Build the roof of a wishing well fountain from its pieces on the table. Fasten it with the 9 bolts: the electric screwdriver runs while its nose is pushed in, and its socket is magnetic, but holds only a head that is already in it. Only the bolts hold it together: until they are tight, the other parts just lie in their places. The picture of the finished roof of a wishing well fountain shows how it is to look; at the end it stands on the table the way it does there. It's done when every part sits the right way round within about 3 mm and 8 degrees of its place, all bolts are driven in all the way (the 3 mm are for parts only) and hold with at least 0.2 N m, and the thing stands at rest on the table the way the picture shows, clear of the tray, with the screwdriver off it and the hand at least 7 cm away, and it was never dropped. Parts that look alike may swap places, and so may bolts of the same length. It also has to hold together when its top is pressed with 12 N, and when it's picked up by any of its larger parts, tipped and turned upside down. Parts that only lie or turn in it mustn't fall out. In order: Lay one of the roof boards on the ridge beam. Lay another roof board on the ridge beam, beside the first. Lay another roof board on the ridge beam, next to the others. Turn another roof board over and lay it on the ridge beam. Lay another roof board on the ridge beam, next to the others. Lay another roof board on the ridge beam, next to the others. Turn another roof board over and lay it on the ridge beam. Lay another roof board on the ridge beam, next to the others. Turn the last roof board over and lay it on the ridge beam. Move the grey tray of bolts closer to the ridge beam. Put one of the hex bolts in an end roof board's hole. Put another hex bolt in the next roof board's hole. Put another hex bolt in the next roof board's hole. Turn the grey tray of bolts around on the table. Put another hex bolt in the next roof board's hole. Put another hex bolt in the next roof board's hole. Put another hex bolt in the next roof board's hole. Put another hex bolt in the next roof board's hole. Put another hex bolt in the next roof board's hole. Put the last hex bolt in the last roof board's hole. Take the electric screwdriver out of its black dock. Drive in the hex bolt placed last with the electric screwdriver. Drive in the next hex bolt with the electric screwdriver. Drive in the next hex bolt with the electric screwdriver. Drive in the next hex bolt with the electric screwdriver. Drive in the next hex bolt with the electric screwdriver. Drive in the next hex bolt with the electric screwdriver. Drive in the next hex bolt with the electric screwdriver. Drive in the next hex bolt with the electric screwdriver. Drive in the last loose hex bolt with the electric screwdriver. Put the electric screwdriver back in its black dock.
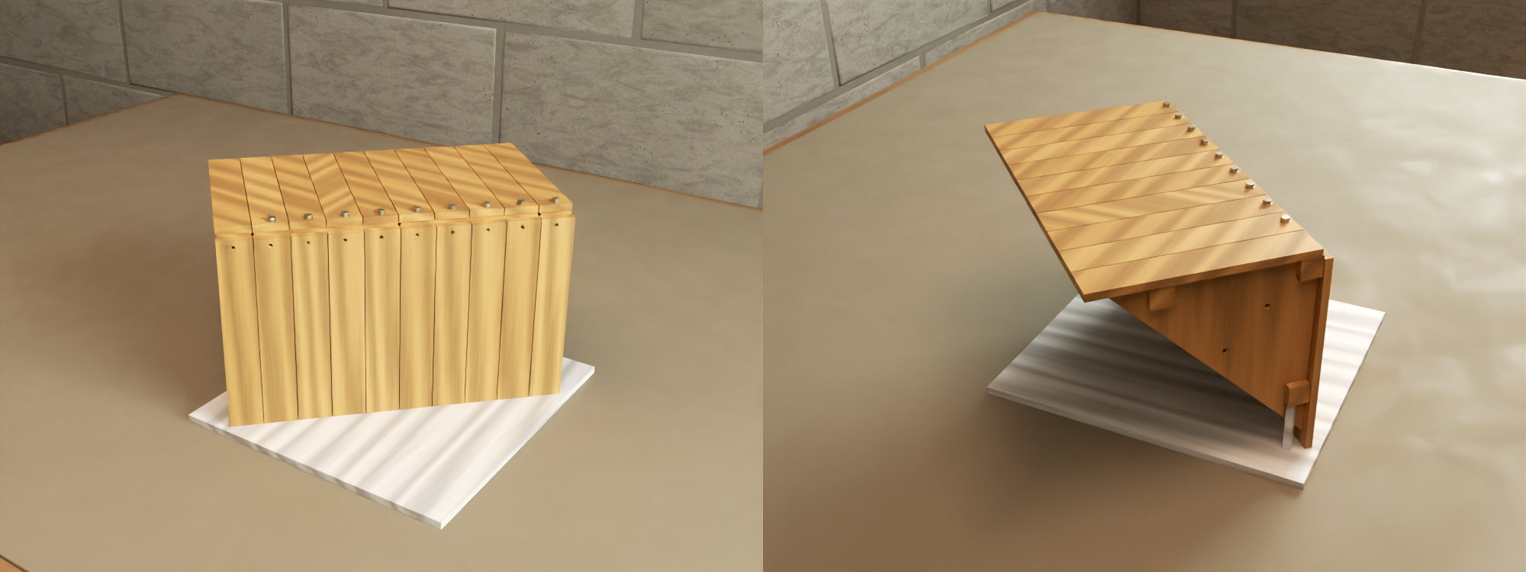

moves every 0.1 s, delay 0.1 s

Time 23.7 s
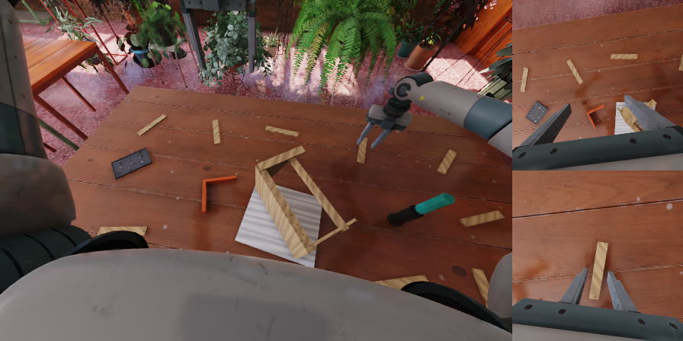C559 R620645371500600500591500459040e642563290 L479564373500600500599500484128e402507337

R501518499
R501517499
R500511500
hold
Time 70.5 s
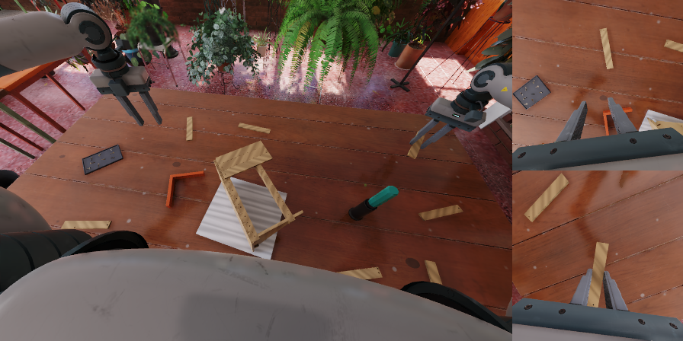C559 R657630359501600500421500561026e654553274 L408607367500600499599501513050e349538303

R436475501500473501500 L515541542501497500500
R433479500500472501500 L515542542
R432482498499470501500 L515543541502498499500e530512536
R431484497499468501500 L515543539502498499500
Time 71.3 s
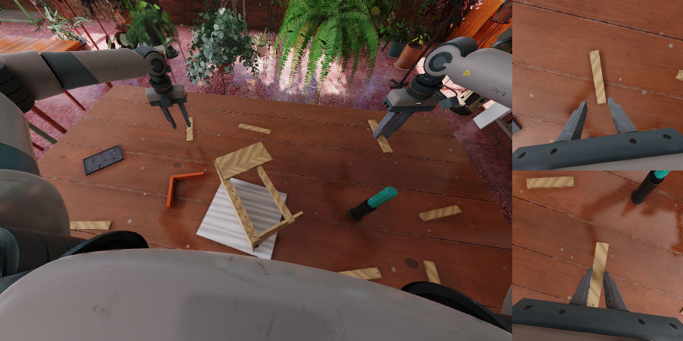C559 R612618359501600501400501495026e650549281 L418637393500600499598500518050e368548326

R433486487499464500500 L505524510
R433486485499464500500 L502517505
R434486483500463500500e479493527 L501509502
R435486481500463501500
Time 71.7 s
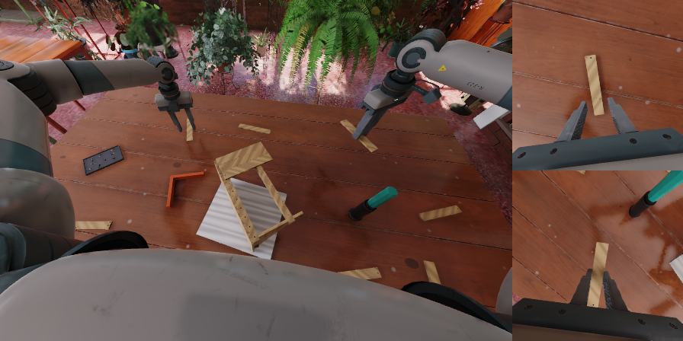C559 R589614355501600500412501453026e645548289 L420646397500600499598500518050e373553330

R437486479500463501500
R437486477499464501500
R437486476499464501500
R437487474499464500500e468491531
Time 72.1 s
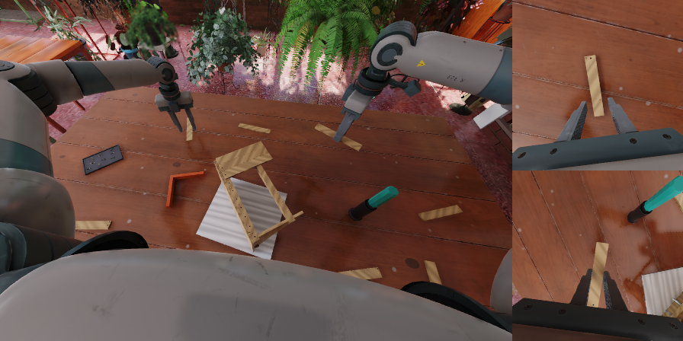C559 R564608348500600501445501417026e635544300 L420646397500600500598500518050e373553330

R437487473500465500500
R438488472500466501500
R439489471500467501500
R440489471499469501500
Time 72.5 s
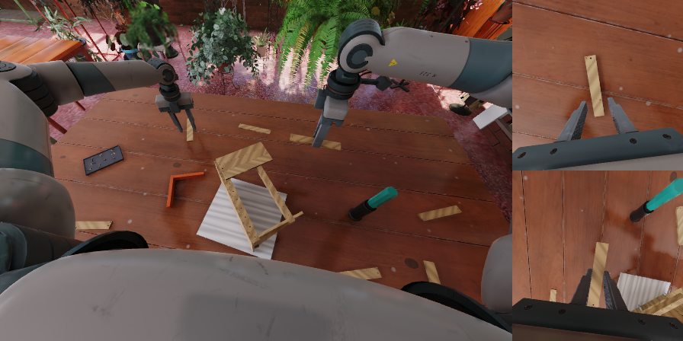C559 R546605340500600501478501402026e626542308 L420647397500600500598500518050e374553330

R441490470499470500500
R441491469500472500500
R440491468500473501500e448492526
R441493467500475501500 Le503499502
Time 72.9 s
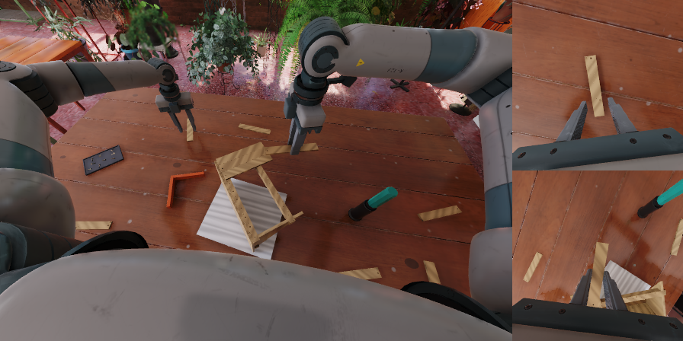C559 R522601329500600501517501402026e606539321 L420646397500600500598500518050e374553330

R443497468499478501500
R448503470500482501500
R456510474500485501500
R467514479500490501500
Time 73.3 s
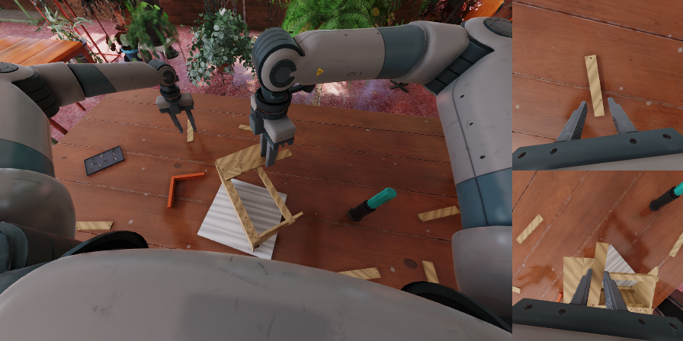C559 R505603321500600500538500408026e592538327 L420648397500600500598500518050e374554330

R479516486500494501500
R489515492
hold
R499504498500500500500
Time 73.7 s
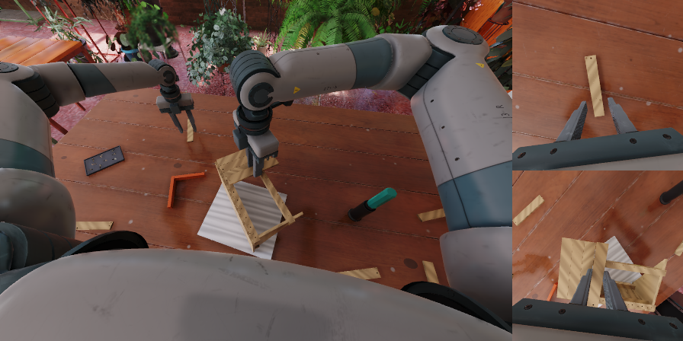C559 R498608316499600500545501411026e582541330 L420648397500600500598500518050e374554330

hold
hold
hold
hold
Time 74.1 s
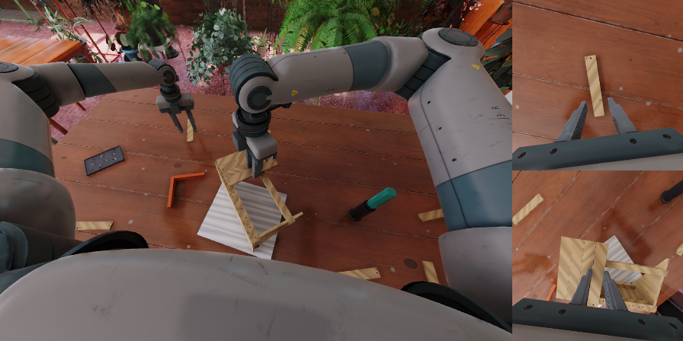C559 R498609316500600500545500411026e581542330 L420648397500600500598500518050e374554330

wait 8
R501500498
R501502498
R501503498
R500504498
R500503499
R500503499
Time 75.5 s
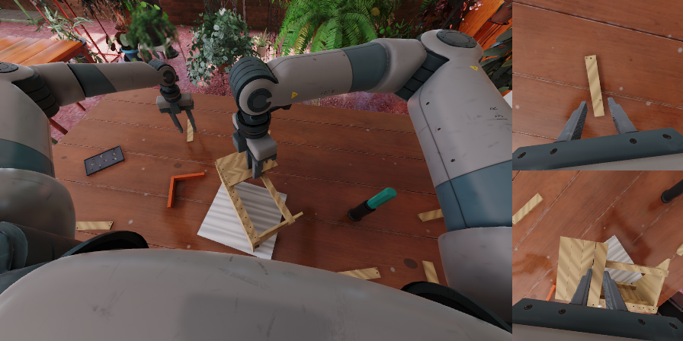C559 R497610316500600500545500411026e581543330 L420648397500600500598500518050e374554330

hold
R500501500
hold
hold
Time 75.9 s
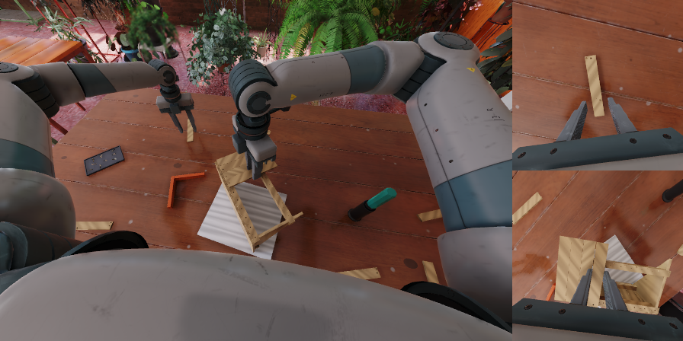C559 R497611316500600500545500411026e581544330 L420648397500600500598500518050e374554330

R501500499
hold
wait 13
R501499499500500500515
R501499499500500500504
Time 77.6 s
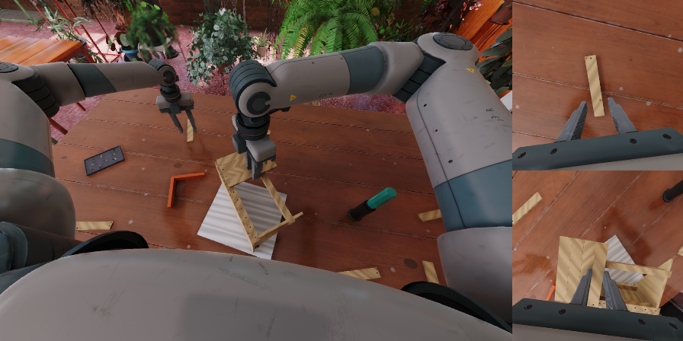C559 R497611316500600500545500411029e581544330 L420648397500600500598500518050e374554330

hold
R501497499
R501496499
R501494499
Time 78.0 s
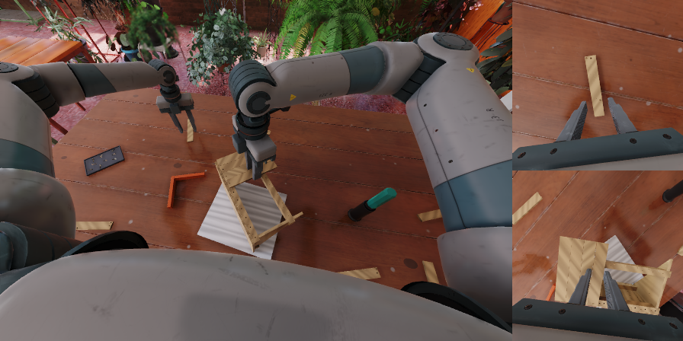C559 R497611316500600500545500411030e581544330 L420648397500600500598500518050e374554330

R501494498500500500514
R501495498
R501496499
hold
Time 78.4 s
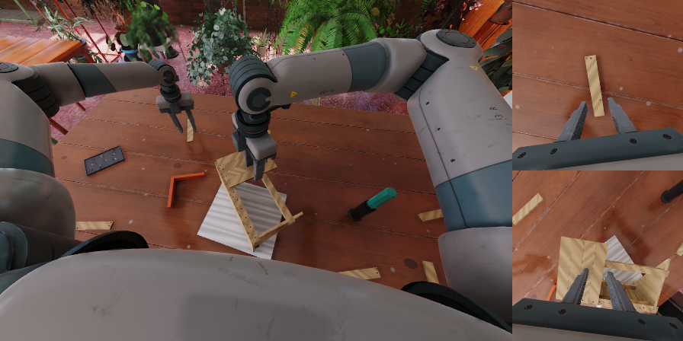C559 R498609316500600500545500411044e581543330 L420648397500600500598500518050e374554330

hold
hold
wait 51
L501501499500500500490
L500508499
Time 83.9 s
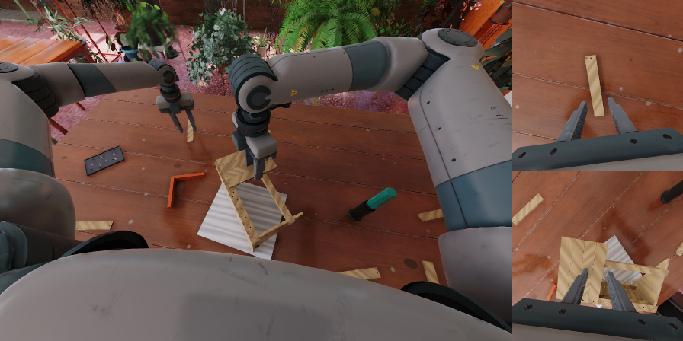C559 R498609316500600500545500411044e581542330 L420648397500600500598500518050e374554330

L499516499
L499519499
L500516499
L500509499
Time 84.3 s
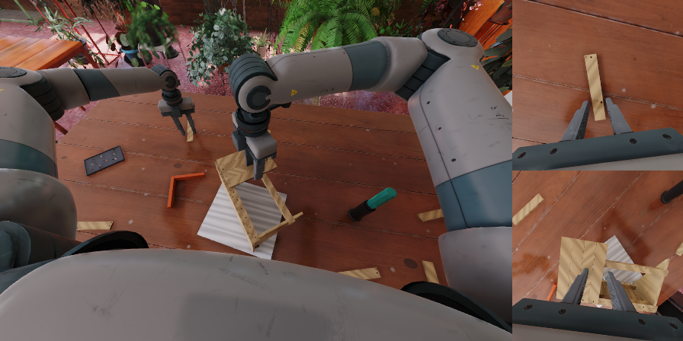C559 R498609316500600500545500411044e581542330 L420654397500600499598500518040e375557330

R501499498 L501503499501499500500
hold
L501499498500500500460
L500499499500500500500
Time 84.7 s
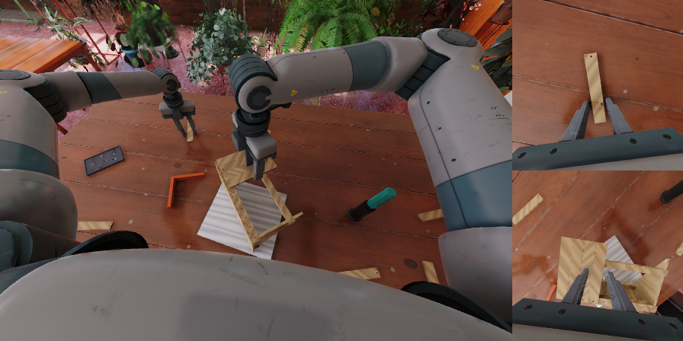C559 R498609316500600500545500411044e581542330 L420655397501600500598499519026e375558330

L500499499
hold
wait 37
R501492500 L501491498
R501482500 L502480497
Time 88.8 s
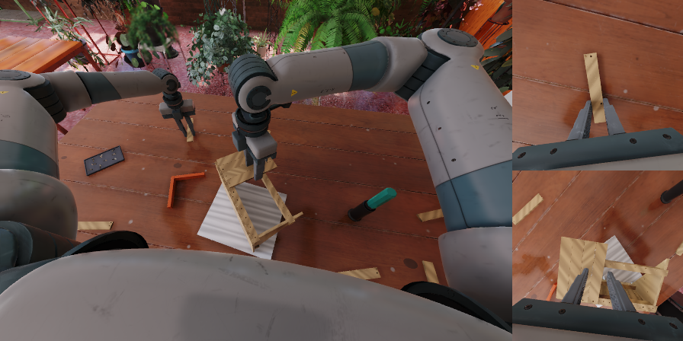C559 R498608316500600500545500411044e581542330 L420655397500600500598500519026e375557330

R502468502496506499500 L504464495502506499500
R503458503490514497506 L506451492503514498500e487478490
R504454505483522495500 L509443488506523497500
R505455505479527494500 L512439486508531496500
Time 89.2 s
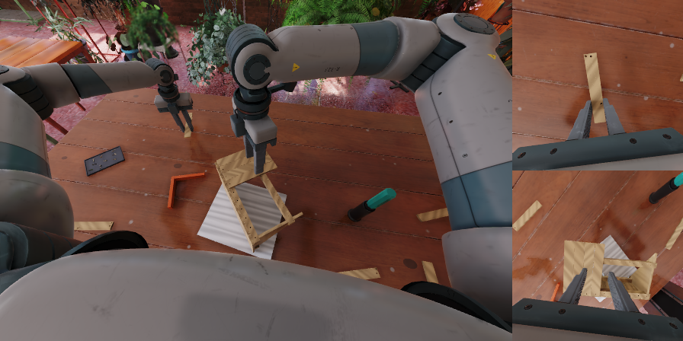C559 R498599317501600493536493407050e581538330 L421644396502600503600498509026e372555328

R505460506476530493500 L514441484510537496500
R505462507475532492500 L516443484512540496500
R504465507475532491500 L516447484513541497500
R504467508474531490500 L517451484513540498500e482486479
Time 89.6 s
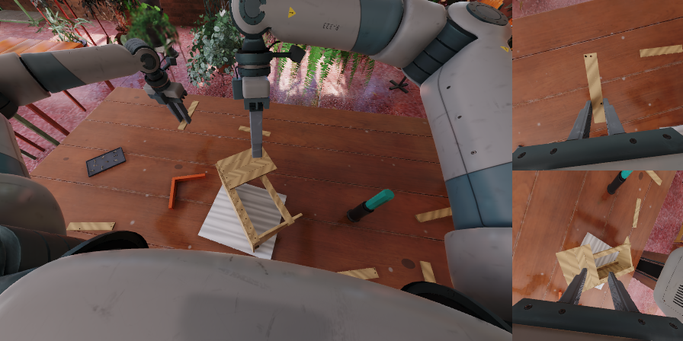C559 R500587320502593464500464407050e582534329 L425625391510599513594495466026e363548320

R504469509474530490500 L516454484514540499500
R503470510473530490500 L517456484515540500500
R503471511473529489500 L517458485516540501500
R502472512472529489500 L517459485516539502500
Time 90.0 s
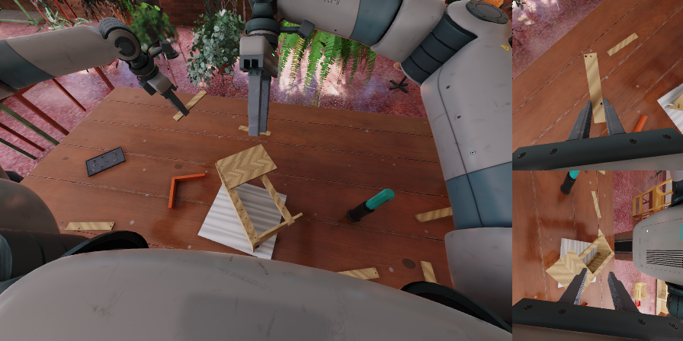C559 R500576324493578437463440429050e581534329 L431609386520595523567504426026e356543312

R503473514472528489500 L517461485517539503500
R503474515471527489500 L517462484518538504500
R503474517470526489500 L517463484519538504500
R502475519469525489500 L518463484520538505500
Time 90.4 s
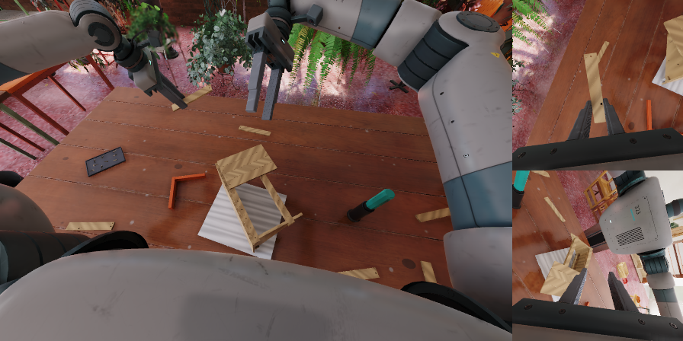C559 R501565330475551418435428475050e583538330 L437595380530590532522526406026e351542305

R502476522468524490500 L519464484520537506500
R503478524467523491500 L520465484521537506500e494495488
R504481527466522492500e506524500 L521466483522536507500
R504483529465521493500 L522467482522536507500
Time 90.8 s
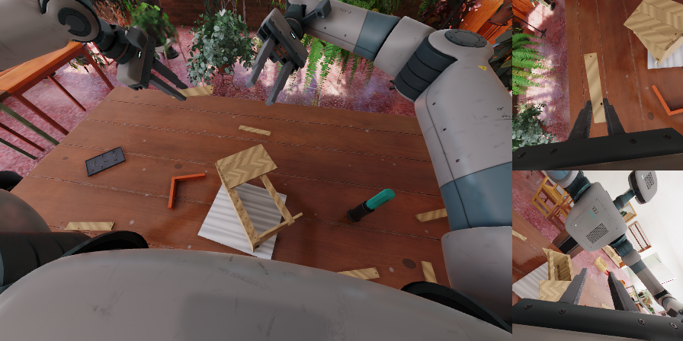C559 R502557338455521413427436522050e585544329 L443582375540583539479549416026e348539300

R504485532464519494500 L524468482523535508500
R506488535463518495500 L525469483524534509500
R507490539462517497500 L527470484525534509500
R508490542461516498500 L528471483525533510500
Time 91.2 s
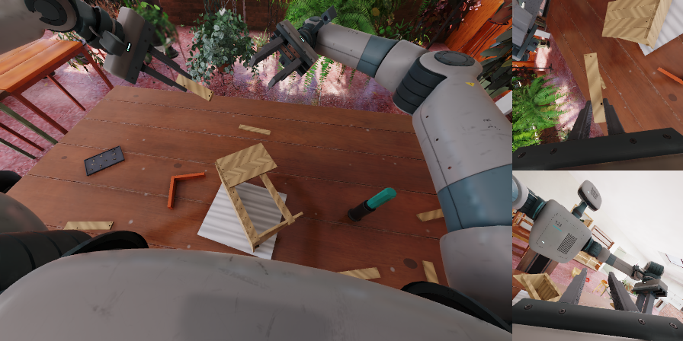C559 R503552351437489423433459562050e589553328 L451571369548576543444565448026e347538298

R508490546462515500500 L531472483525533510500
R507488548464513502500 L532473484526532510500e504492505
R500485541469511504500 L535473487527531510500
R490481529476508504500 L536473489528531510500
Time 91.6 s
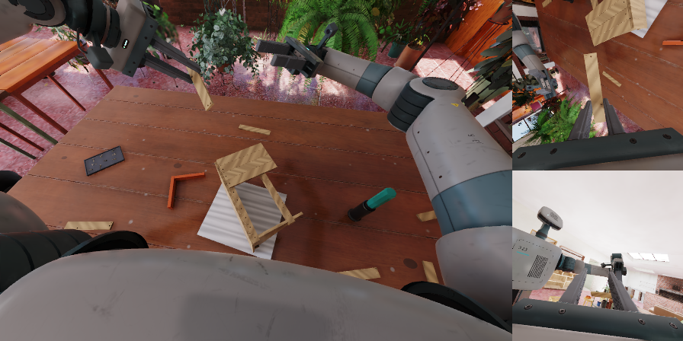C559 R505549365427462443443487581050e591561327 L460563365556570545426566489026e348536299

R484481514485505503500 L539473491528530511500
R483483502 L541471495529530511500
R488489496497501501500 L543470499530529512500
L545468502530528512500
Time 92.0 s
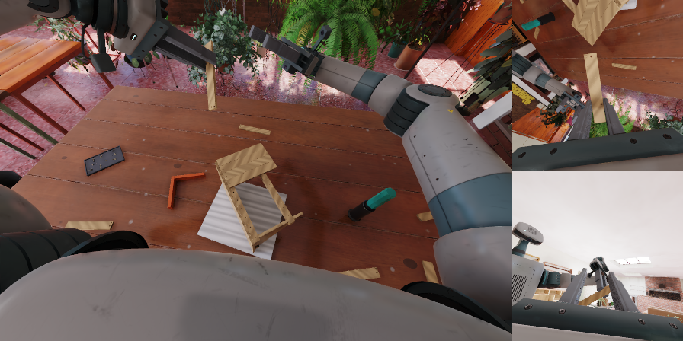C559 R500543370426451455448500585050e592565327 L473554362564562546423552537026e352533304

L545467506530526511500e525484528
L544465509529525510500
L540466510526522509500
L534469510522518508500
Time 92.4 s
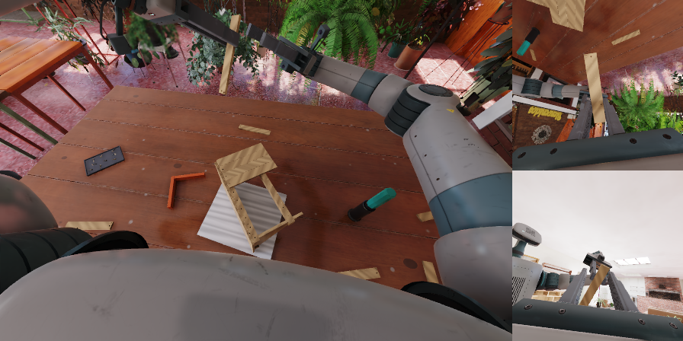C559 R499543370426450455448500586050e592565326 L488543365571554545436523573026e360527313

L528474509517513506500
L521479508512509504500
L514486505508505502500
L508492502504503501500
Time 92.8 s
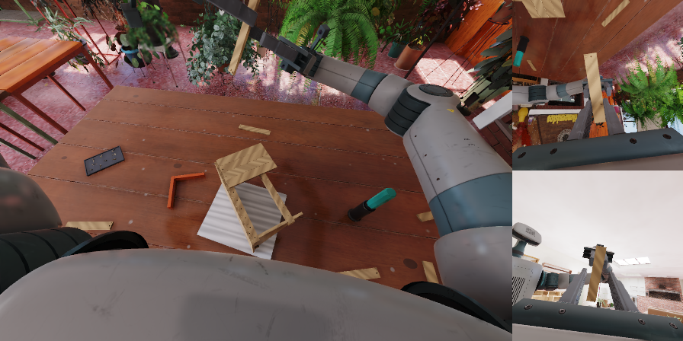C559 R499543370426450455448500586050e592565326 L497534368574551544447503585026e367523320

hold
hold
hold
hold
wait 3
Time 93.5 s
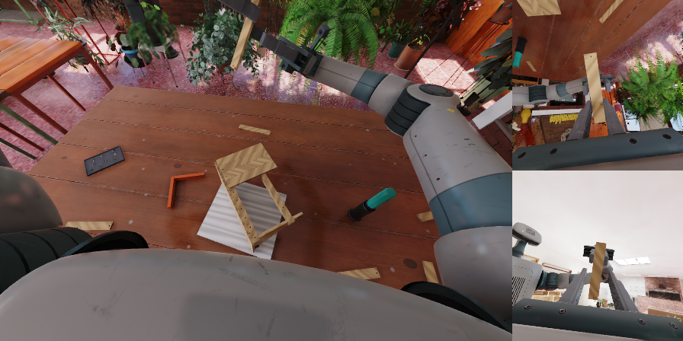C559 R499543370426450455448500586050e592565326 L498533369575550544449501586026e369523321

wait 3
R500498497500500500490e498497501
R495494494
R490491491500501500500
R488490490
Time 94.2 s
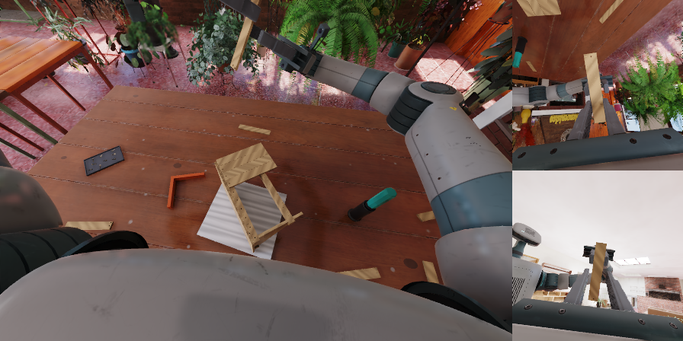C559 R498541369426450455448500586040e592563326 L498533369575550544449501586026e369523321

R490491490
R494494493
hold
R500498498
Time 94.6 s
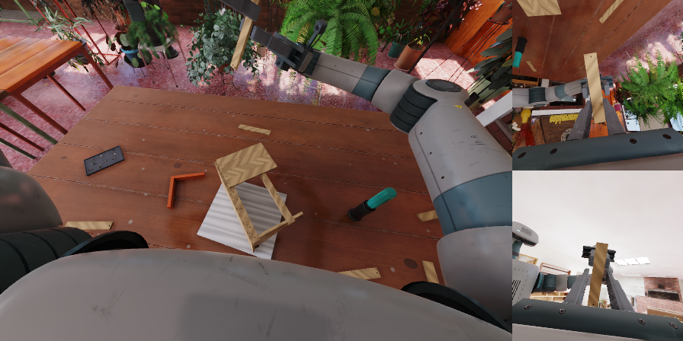C559 R494539367425450456449500586040e593562326 L498533369575550544449501586026e369522321

hold
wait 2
R501499498500500500460
hold
hold
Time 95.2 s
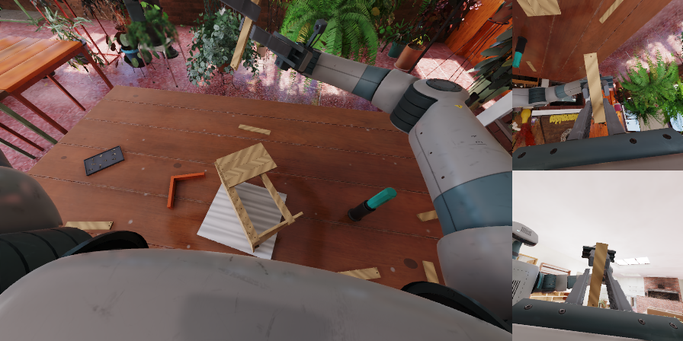C559 R494539367425450456449500586026e593562326 L498533369575550544449501586026e369523321

hold
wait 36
L501499498500500500516
hold
hold
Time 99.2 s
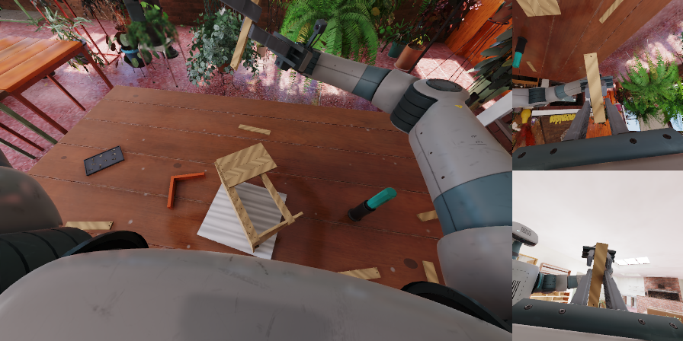C559 R494539367425450456449500586026e593562326 L498533369575550544449501586042e369523321

hold
L500498498500500500508
L497496497
L494494495
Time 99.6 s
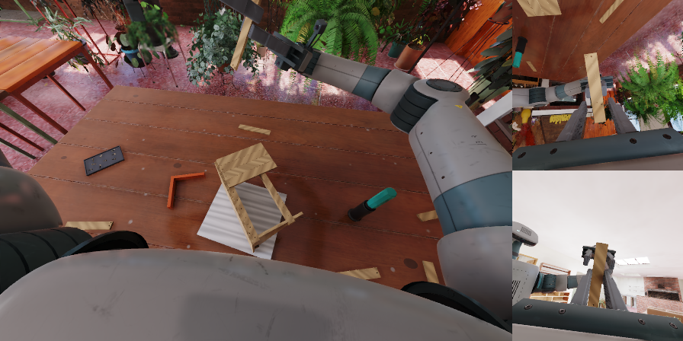C559 R494539367425450456449500586026e593562326 L498533368575550544449501586050e368522321

L491492492
R502501497 L489491493
R506508494501499500500 L489488500500499500500
R510518487505498500500 L492488511498498500500e500496499
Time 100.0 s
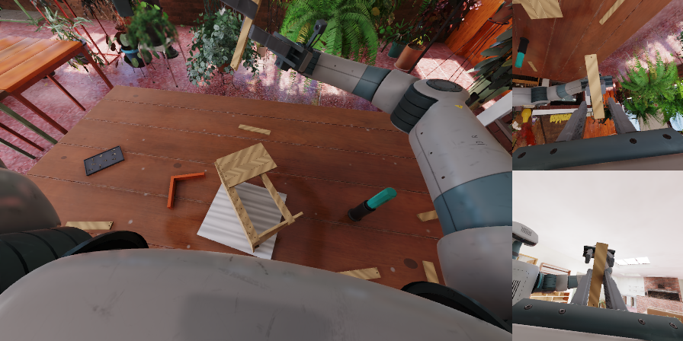C559 R495540366425450456449500586026e594562326 L494530367575550544449501586050e366522318

R511529475516495498500 L499491529494496499500
R510536464527492497500 L508496544490493499500
R507537459536488497500 L515503555485490498500e534493529
R506535459540485498500 L519509559483487498500
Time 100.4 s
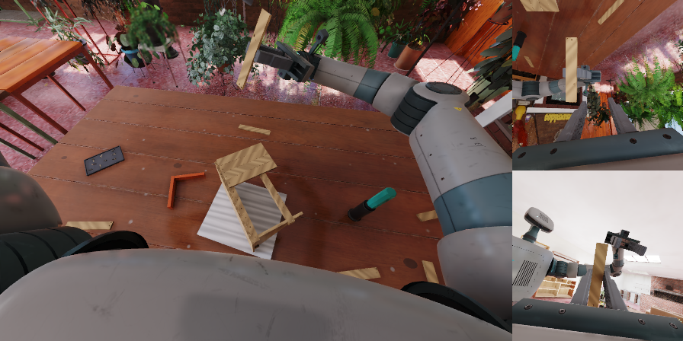C559 R498551356428466439442480579026e593562326 L495528380572554543443511581050e372520323

R505532461541484500500 L520515560481485497500
R505530464541483502500 L520520558479483497500e546495531
R505529467540481504500 L520525555478481497500
R506528470539480506500e479475507 L519530553477479498500
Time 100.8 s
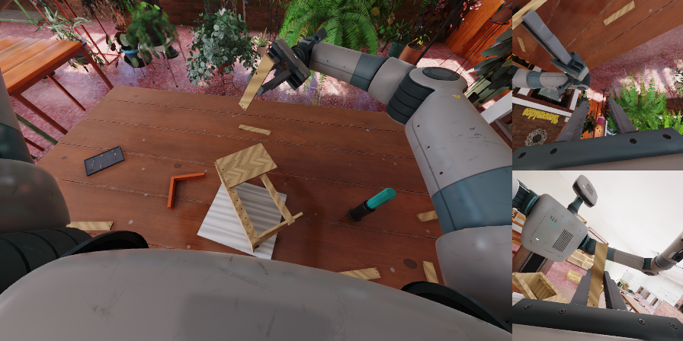C559 R499562344442500418430448549026e587555329 L502535401566563541430531565050e387519333

R506527472537478507500 L519536551477477499500
R506526474536477508500 L517541549476476499500
R505525476536476509500 L517543549476475500500
R505525477535476510500 L516542548476474500500e566506524
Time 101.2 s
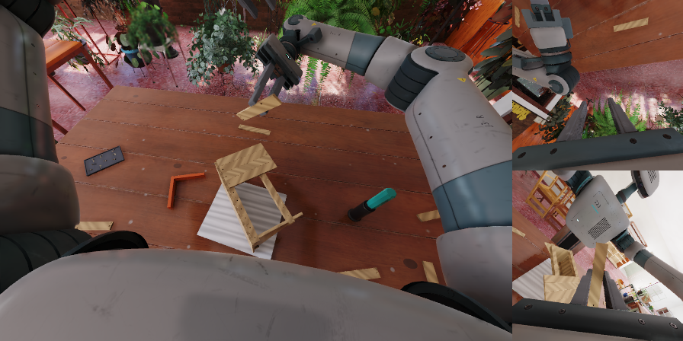C559 R500572335464533413429430503026e582547330 L508548418556574537418546533050e405519342

R505524479533475510500 L515541546477473501500
R505523480532475510500 L514542542478472501500
R504522481531473511500 L509549528478472502500
R503522482530472511500 L503558511479471503500e549518510
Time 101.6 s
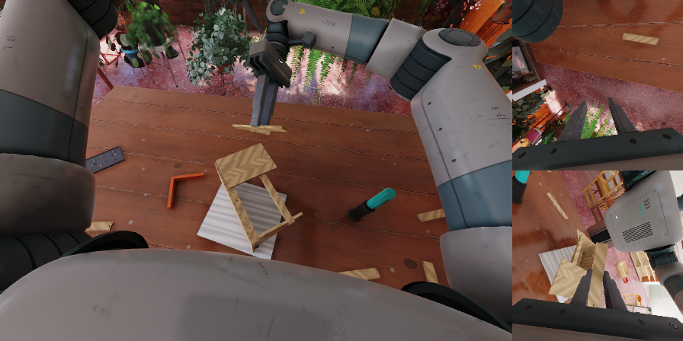C559 R501580328483563424444431455026e582541330 L513563433545584530413549492050e428522348

R502522482529471511500e502488498 L496563494480471504500
R501522482529470511500 L491565483481470505500
R501521482528469511500 L489563476482471506500
R501521483527468511500 L488562473483471506500e508518504
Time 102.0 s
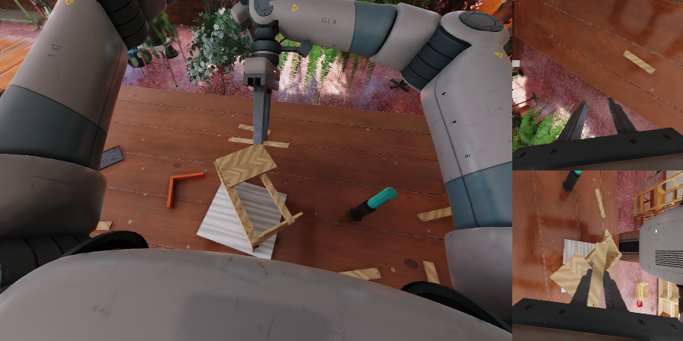C559 R502588322498585447475448418026e583536329 L511584430531593522421538452050e434527350

R501522483527468510500 L488562471484473507500
R500524482526468510500 L488561470485473507500
R498525481525468509500 L488560469487475508500
R498525480523470508500 L487560469488476508500e507522504
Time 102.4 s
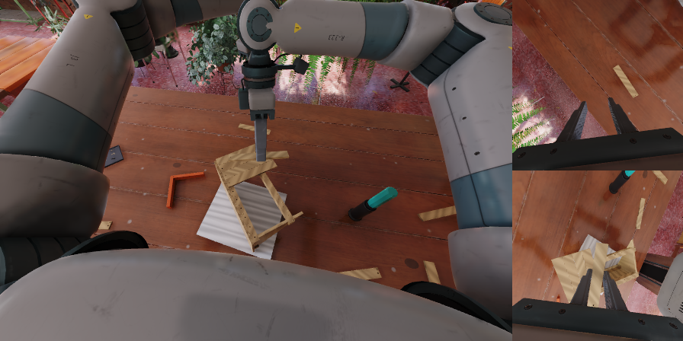C559 R502594317502596473510473404026e584534328 L507603422519597514436523427050e434531351

R497526480520473506500 L487559470490477508500
R497525482517478505500 L488559470491479507500
R498523485511486504500 L489558472492481507500e507526502
R499519489505493502500 L490555475493484506500
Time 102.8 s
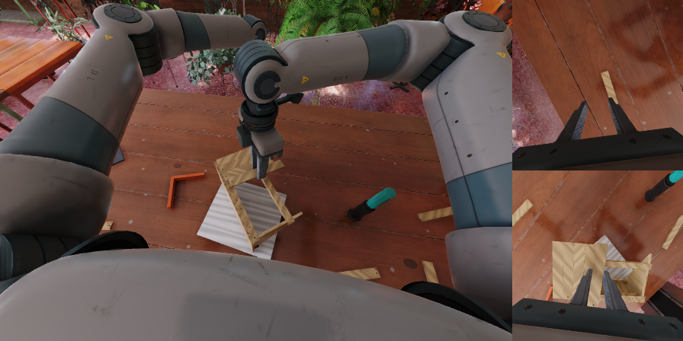C559 R501606311500600499542499409026e583538329 L502628411506600504459507409050e435542352

R500512493 L492549479495488505500
L494543483497491504500
R500501498 L496533489
L497524493
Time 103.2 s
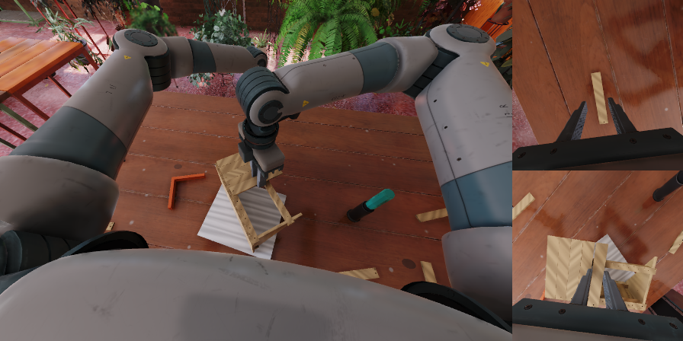C559 R501611309499600499544500410026e583541329 L500644405501600500470500405050e436550352

L499513496
Le505504500
L500500499
hold
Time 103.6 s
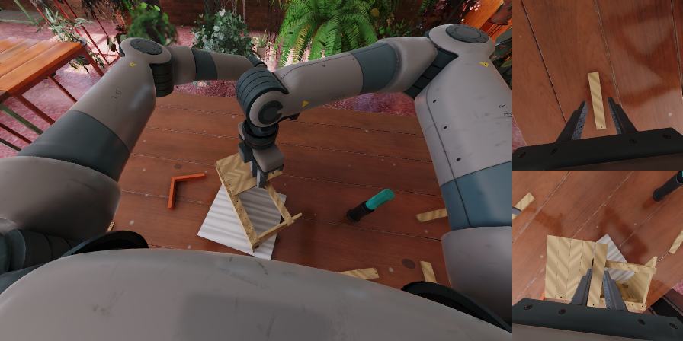C559 R501611309499600499544500410026e583541330 L499649404500600500471500404050e437554352

hold
hold
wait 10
R500500499
R500501499
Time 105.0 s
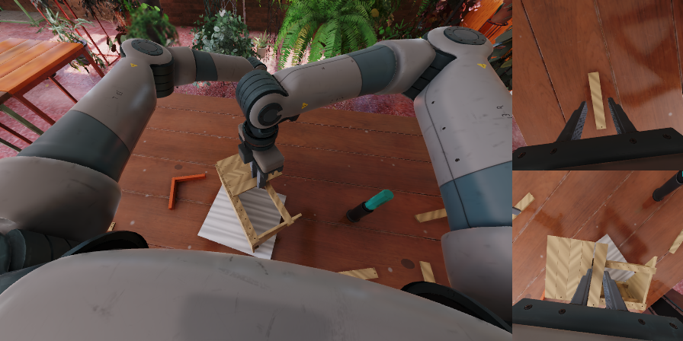C559 R501612309499600499544500410026e583542330 L499650404500600500471500404050e437554352

R500503500
R500504500
R500504500
R500503500
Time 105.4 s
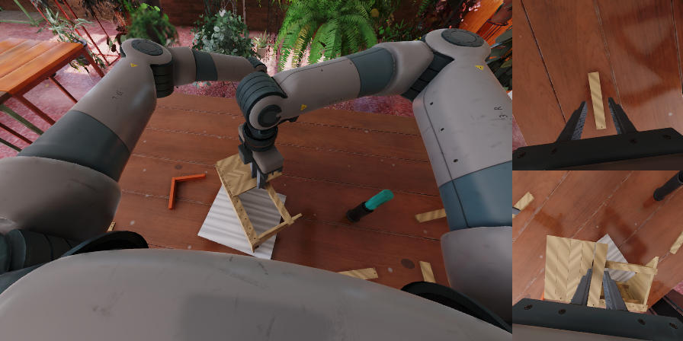C559 R501613310499600499544500410026e583543330 L499650404500600500471500404050e437554352

R500502500
hold
R500501500
hold
